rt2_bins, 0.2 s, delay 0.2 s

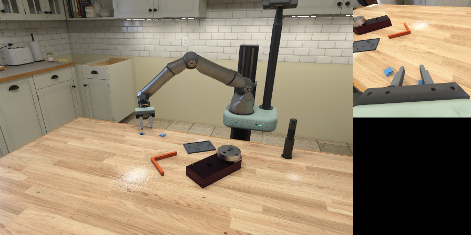R 447 -482 56, 71 42 -56, 51 -86 0, 40. Base. Camera 1518 95 608, -87 -32 -38, -34 94 -2

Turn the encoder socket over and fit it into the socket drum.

0 125 119 119 130 123 114 162 128 128 128
